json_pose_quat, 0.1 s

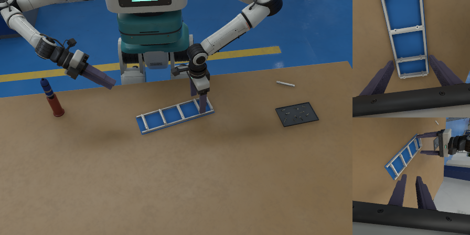R 414 -138 954, 17 80 -57, 27 52 81, 24. L 389 193 803, 0 1 -100, -95 -32 0, 90. Base. Camera 1350 150 1920, -62 -3 -78, 1 100 -5
{"right": {"position": [0.414, -0.138, 0.954], "rotation": [0.011, 0.161, 0.872, 0.461], "gripper": 0.024}, "left": {"position": [0.389, 0.193, 0.803], "rotation": [0.003, -0.813, 0.582, 0.003], "gripper": 0.090}, "base": [0.000, 0.000, 0.000]}

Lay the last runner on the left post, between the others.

{"right": {"position": [0.422, -0.104, 0.954], "rotation": [-0.082, 0.246, 0.852, 0.456], "gripper": 0.047}, "left": {"position": [0.385, 0.208, 0.812], "rotation": [0.003, -0.805, 0.593, 0.003]}}
